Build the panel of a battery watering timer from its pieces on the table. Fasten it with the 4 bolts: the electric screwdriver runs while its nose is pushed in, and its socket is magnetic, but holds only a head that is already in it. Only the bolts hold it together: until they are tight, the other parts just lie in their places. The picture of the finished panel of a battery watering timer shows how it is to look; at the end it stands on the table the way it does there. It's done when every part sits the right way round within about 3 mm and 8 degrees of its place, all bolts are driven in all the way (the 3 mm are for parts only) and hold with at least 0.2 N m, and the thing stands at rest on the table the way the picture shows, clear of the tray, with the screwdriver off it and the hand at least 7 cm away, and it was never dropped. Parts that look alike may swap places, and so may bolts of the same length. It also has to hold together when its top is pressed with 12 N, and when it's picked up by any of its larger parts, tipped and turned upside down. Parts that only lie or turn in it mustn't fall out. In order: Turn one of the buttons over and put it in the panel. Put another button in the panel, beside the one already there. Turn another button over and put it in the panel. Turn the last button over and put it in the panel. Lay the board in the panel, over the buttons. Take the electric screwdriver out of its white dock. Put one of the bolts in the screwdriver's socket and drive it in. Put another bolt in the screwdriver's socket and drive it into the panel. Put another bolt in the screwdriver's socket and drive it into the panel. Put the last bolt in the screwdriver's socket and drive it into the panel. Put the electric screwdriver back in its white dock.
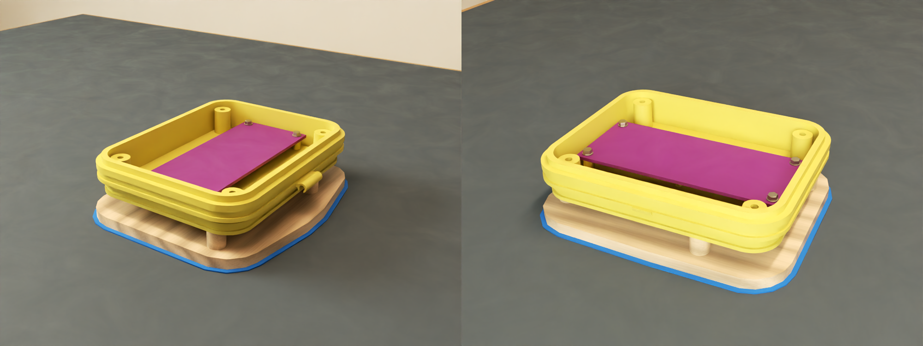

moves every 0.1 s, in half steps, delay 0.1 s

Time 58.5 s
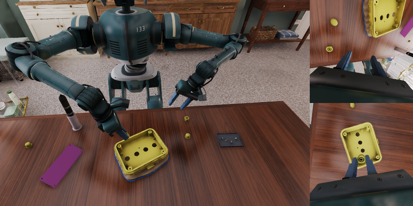C543 R470638347530596503544489411025e393566382 L528639395462593496408462494058e599585453

R494562479493486542500 L567574538504498450500
R495560484496488530500 L554570532503500458500
R497556490498492520500 L540562523502500470500
R498552496499496510500 L525554516501500482500
R498542500 L513544509501500490500
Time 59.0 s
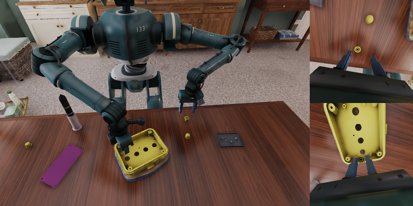C543 R468654342500600500555500417025e408572380 L542657403498600499400498492058e599589452

R500530500 L504528502
R500516500 L500514500
hold
R500500500
hold
